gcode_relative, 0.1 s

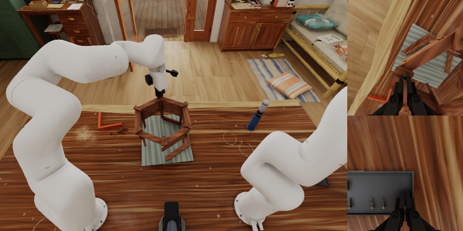R 268 -711 30, 4 20 -98, 98 -22 0, 2. L 553 47 221, 0 0 -100, -87 -50 0, 6. Camera -83 -3 804, 64 -2 -77, -4 -100 0

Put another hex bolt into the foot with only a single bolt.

T1 G91 G1 X0.4 Y-0.5 Z5.0 A0.0 B0.2 C0.0 S0.0
T2 G91 G1 X0.1 Y-0.3 Z-0.9 A0.0 B0.0 C0.0 S0.3
